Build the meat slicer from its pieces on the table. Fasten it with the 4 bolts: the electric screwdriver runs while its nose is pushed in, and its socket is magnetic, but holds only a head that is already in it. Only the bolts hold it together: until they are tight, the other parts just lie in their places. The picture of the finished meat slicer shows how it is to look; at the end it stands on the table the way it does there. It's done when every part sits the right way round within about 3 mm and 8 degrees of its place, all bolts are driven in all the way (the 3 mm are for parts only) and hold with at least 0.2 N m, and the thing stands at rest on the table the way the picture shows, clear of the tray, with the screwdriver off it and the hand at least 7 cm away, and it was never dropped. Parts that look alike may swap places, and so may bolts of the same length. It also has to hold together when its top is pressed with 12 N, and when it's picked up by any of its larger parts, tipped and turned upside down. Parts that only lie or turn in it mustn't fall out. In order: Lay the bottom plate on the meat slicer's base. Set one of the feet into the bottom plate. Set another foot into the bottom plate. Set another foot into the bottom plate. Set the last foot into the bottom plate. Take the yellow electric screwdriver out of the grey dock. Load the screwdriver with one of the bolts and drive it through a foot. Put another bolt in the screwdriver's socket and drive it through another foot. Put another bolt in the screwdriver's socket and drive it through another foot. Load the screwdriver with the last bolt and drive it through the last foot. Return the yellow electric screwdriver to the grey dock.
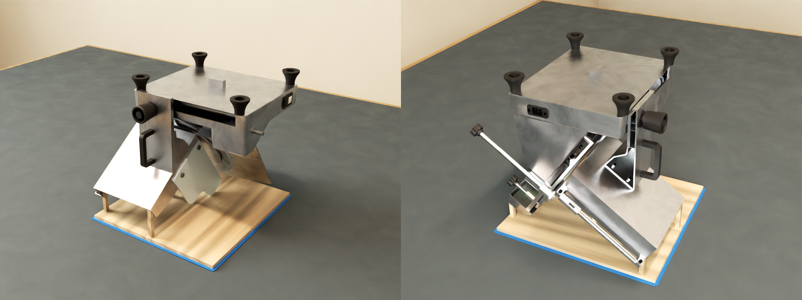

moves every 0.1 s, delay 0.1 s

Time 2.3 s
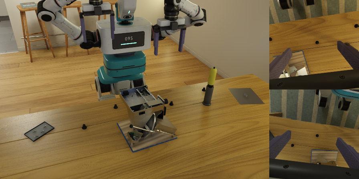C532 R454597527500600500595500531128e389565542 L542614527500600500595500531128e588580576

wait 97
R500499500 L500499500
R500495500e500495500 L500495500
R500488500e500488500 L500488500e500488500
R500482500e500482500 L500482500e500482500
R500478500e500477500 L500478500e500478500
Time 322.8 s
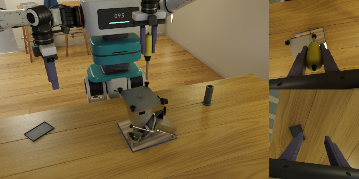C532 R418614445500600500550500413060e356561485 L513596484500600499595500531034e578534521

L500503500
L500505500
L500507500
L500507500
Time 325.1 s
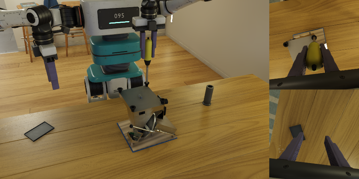C532 R418614445500600500550500413060e356561485 L513601484500600499595500531034e579536520

L500501500
L500501501
L500502500
L500501500
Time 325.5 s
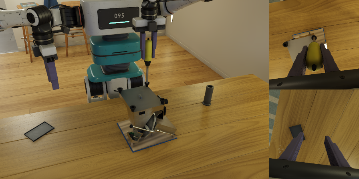C532 R418614445500600500550500413060e356561485 L513602484500600499595500531034e579537520

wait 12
L500500500
L500502500
L500504500
hold
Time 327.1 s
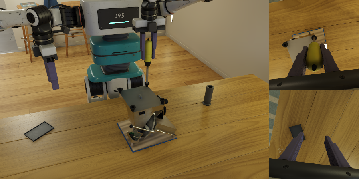C532 R418614445500600500550500413060e356561485 L513602484501600499595500531034e579537520

R500501499 L500504500
L500504500
L500505500
hold
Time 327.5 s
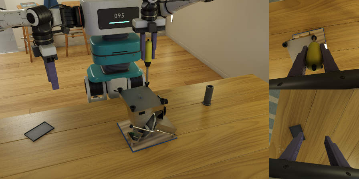C532 R418614445500600500550500413060e356561485 L513603484501600499595500531034e579537519

hold
L500505500
hold
hold
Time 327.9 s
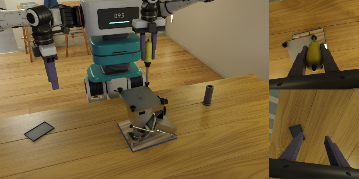C532 R418614445500600500550500413060e356561485 L513603484501600499595500531034e579537519

L500505500
hold
hold
L500505500
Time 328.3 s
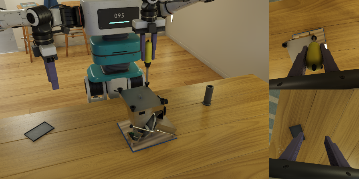C532 R418614445500600500550500413060e356561485 L513604484501600499595500531034e579537519

hold
L500505500
hold
L500505500
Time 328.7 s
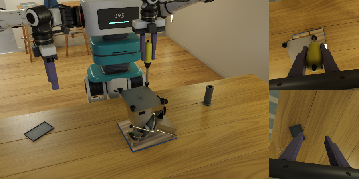C532 R418614445500600500550500413060e356561485 L513604484501600499595500531034e579537519

hold
L500505500
hold
hold
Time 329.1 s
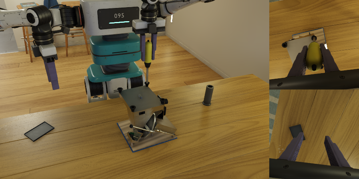C532 R418614445500600500550500413060e356561485 L513604484501600499595500531034e579538519

hold
hold
hold
Le505562477
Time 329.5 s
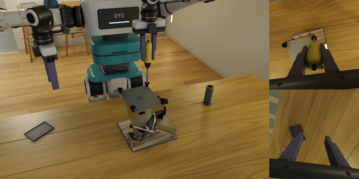C532 R418614445500600500550500413060e356561485 L513604484501600499595500531034e579538519

Re500497501
L501505499
hold
hold
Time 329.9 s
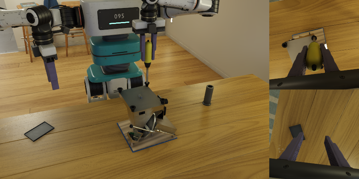C532 R418614445500600500550500413060e356560485 L513604484501600499595499531034e580552513

hold
L500505500
hold
L500505500
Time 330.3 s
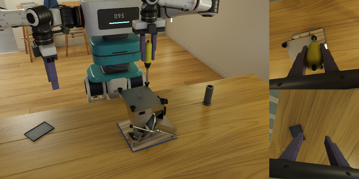C532 R418614445500600500550500413060e356560485 L513604484501600499595499531034e580552513

hold
L500506500
hold
hold
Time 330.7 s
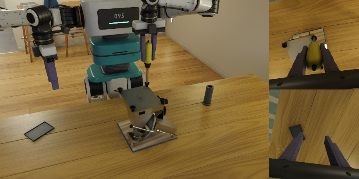C532 R418614445500600500550500413060e356560485 L513605484501600499595500531034e580552513

hold
hold
hold
hold
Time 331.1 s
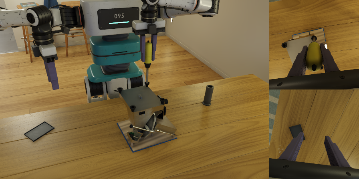C532 R418614445500600500550500413060e356560485 L513605484501600499595500531034e581552513

hold
hold
Le500516495
L499506500
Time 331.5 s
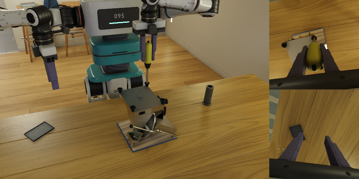C532 R418614445500600500550500413060e356560485 L513605484501600499595500531034e581552513

hold
hold
L500505500
hold
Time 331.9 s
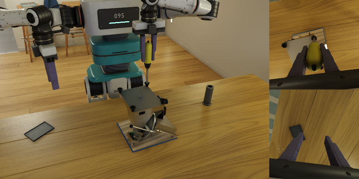C532 R418614445500600500550500413060e356560485 L513605484501600499595499531034e580556512

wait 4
L500506500
hold
hold
hold
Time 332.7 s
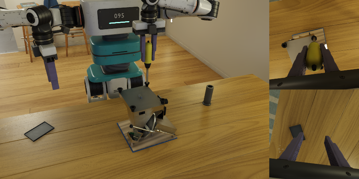C532 R418614445500600500550500413060e356560485 L513605484501600499595500531034e580556512

L499505500
hold
hold
Le501510499
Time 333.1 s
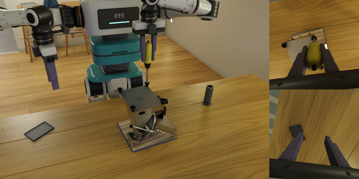C532 R418614445500600500550500413060e356560485 L513605484501600499595499531034e580556512

hold
hold
hold
hold
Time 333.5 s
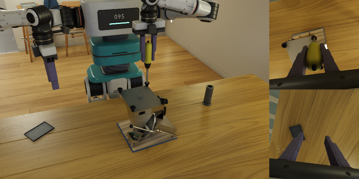C532 R418614445500600500550500413060e356561485 L513605484501600499595499531034e580557511

L500506500
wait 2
L500504500
L500503500e502495503
L500500500
L499498500e501490504
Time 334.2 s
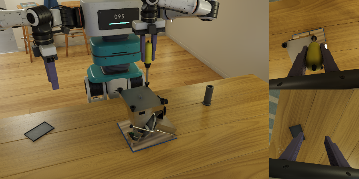C532 R418614445500600500550500413060e356561485 L513605484501600499595500531034e580556512

R500500500 L500497500
L500495500e501489504
Le501487504
L499495500
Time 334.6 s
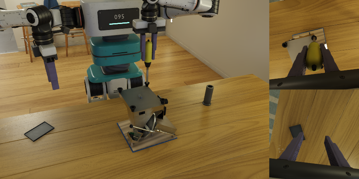C532 R418614445500600500550500413060e356561485 L513604484500600499595500531034e580552513

hold
L500498500
hold
hold
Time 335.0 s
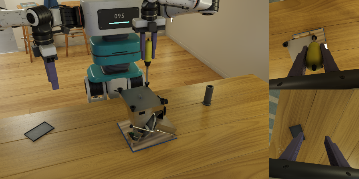C532 R418614445500600500550500413060e356560485 L513602484500600499595500531034e580550514

L500499500
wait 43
L500500500
L500501500
L500502500
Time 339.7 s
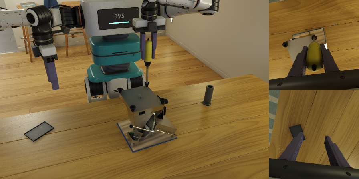C532 R418614445500600500550500413060e356560485 L513602484500600499595500531034e580550514

L500502500
L500501500
L500501500
hold
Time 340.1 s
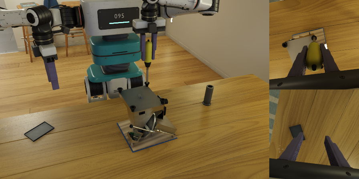C532 R418614445500600500550500413060e356560485 L513604484501600499595500531034e580551514

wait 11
L500502500
L500504500
L500505500
hold
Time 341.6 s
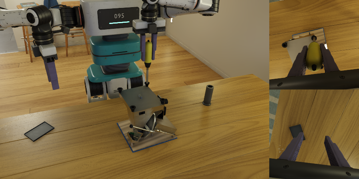C532 R418614445500600500550500413060e356560485 L513604484501600499595500531034e581551514

L500504500
L500505500
hold
L500505500
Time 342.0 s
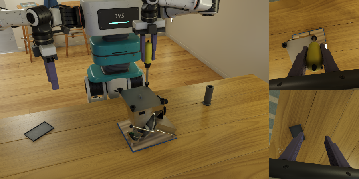C532 R418614445500600500550500413060e356560485 L513605484501600499595500531034e581551514

hold
L500506500
hold
hold
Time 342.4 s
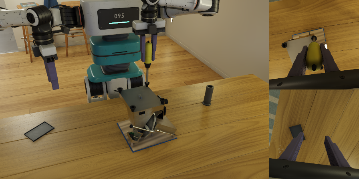C532 R418614445500600500550500413060e356560485 L513605484501600499595500531034e581552514

hold
hold
hold
L500506500
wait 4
Le499530491
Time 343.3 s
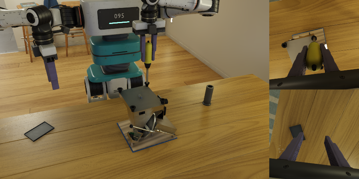C532 R418614445500600500550500413060e356560485 L513605484501600499595500531034e581552514

hold
hold
hold
hold
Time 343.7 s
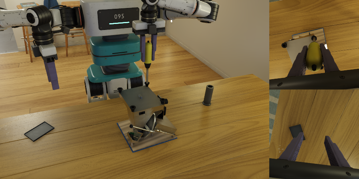C532 R418614445500600500550500413060e356560485 L513605484501600499595500531034e580558511

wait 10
L500506500
hold
hold
hold
hold
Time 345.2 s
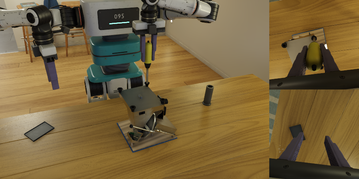C532 R418614445500600500550500413060e356560485 L513605484501600499595500531034e580558511

hold
hold
hold
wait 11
L500503500e502498502
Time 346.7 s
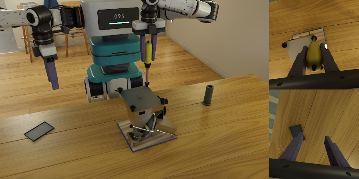C532 R418614445500600500550500413060e356560485 L513605484501600499595500531034e580558511

L501500500e502492504
L501494501e502485506
L502489501e502480508
L505482503e503476511
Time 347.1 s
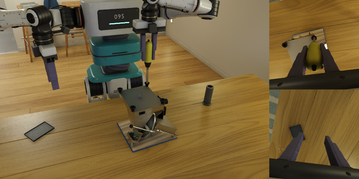C532 R418614445500600500550500413060e356561485 L513603484500600499595500531034e580555513

L511478504500499500500e506475516
L520479507500498499500e511480520
L529482509500498500500
L538487513500497500500e524497531
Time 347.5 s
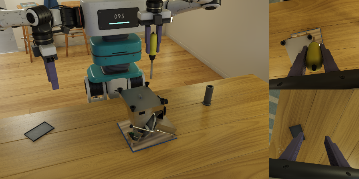C532 R418614445500600500550500413060e356560485 L520595486500600499595500533034e583545519

L544493516500496500500e526496540
L546499518500496499500
L546503518501496499500
L546506516501496499500e522515538
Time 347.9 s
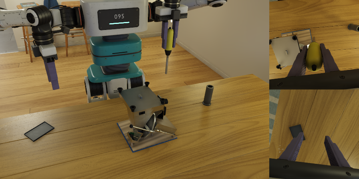C532 R418614445500600500550500413060e356561485 L539593493500600499593500538034e595546535

L546509515501496500500
L546510516500496500500
L546511517500496499500
L547511516500496499500
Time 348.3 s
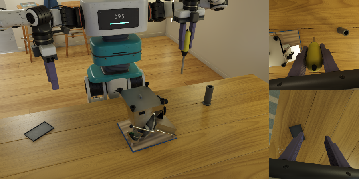C532 R418614445500600500550500413060e356561485 L559597500500600499590501543034e604554552

L547513515500496499500
L546515514500496499500
L545517514500496499500
L544519514500496499500
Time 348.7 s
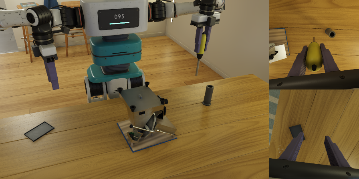C532 R418614445500600500550500413060e356561485 L580604506500600499587500549034e608562569

L540521514501496500500
L535523513501496500500
L528524510500497499500
L520523506
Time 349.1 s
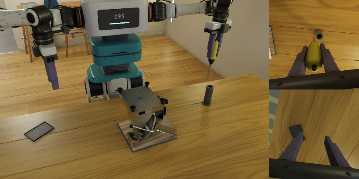C532 R418614445500600500550500413060e356561485 L596614512500600500584500554034e607568582

L512522503
L505522502
L501522501
L500524500
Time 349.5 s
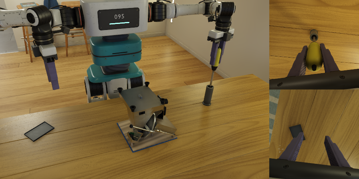C532 R418614445500600500550500413060e356561485 L601624513501600500584500554034e606570587

L501526500
L501527500
L500528501
L499528501
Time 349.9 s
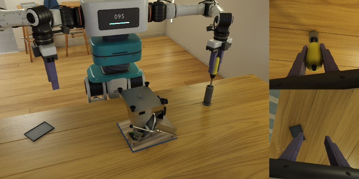C532 R418614445500600500550500413060e356561485 L601636513501600500584499554034e606571588

L499526500
L499522499
L499517499
L500512499
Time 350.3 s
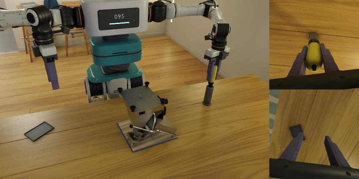C532 R418614445500600500550500413060e356561485 L601647513501600500584499554034e606572588

L500508500
hold
L500500500
L500500500
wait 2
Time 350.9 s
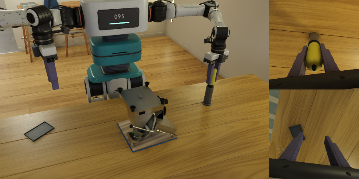C532 R418614445500600500550500413060e356561485 L601650513501600500584499554034e606572588

hold
hold
hold
hold
hold
L500501500500500500524
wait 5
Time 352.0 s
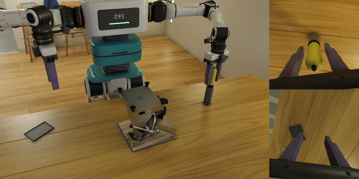C532 R418614445500600500550500413060e356561485 L601651513501600500584499554058e606572588

L500499500
L500496500
L500492500
L500486501
L499480501
